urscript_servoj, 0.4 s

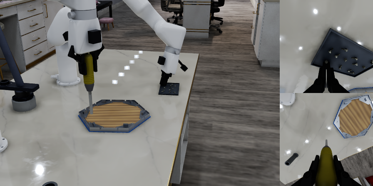R joints 60 -27 -37 125 -16 78 -121, 422 -239 300, -1 0 -100, 50 86 -1, 34. L joints -6 34 -1 103 9 58 20, 570 367 31, -23 -15 -96, 54 -84 0, 2. Camera 814 -1153 620, -22 89 -39, 97 23 -2
servoj([1.0449, -0.4627, -0.6523, 2.1764, -0.2811, 1.3564, -2.1075]) # right
rq_move(157) # right
servoj([-0.1070, 0.5901, -0.0153, 1.7892, 0.1523, 1.0204, 0.3493]) # left
rq_move(250) # left

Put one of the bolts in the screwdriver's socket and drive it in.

servoj([1.0450, -0.4629, -0.6515, 2.1736, -0.2806, 1.3592, -2.1076]) # right
rq_move(254) # right
servoj([-0.1225, 0.5025, -0.0063, 1.8048, 0.1579, 1.0907, 0.3035]) # left
rq_move(255) # left
